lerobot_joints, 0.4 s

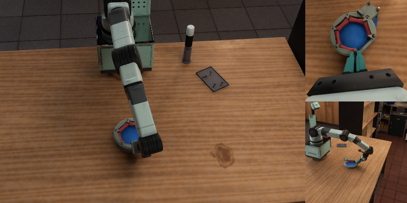R joints 0 83 17 42 -18 91 4, 529 21 56, -55 -10 -83, -16 99 -1, 8. Camera 1486 -98 1429, -65 11 -75, 12 99 4
{"j1.pos": -0.4, "j2.pos": 83.0, "j3.pos": 17.3, "j4.pos": 42.4, "j5.pos": -18.2, "j6.pos": 90.7, "j7.pos": 4.3, "grip.pos": 9}

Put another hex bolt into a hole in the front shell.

{"j1.pos": -0.6, "j2.pos": 84.3, "j3.pos": 17.2, "j4.pos": 40.8, "j5.pos": -18.3, "j6.pos": 90.8, "j7.pos": 4.0, "grip.pos": 0}
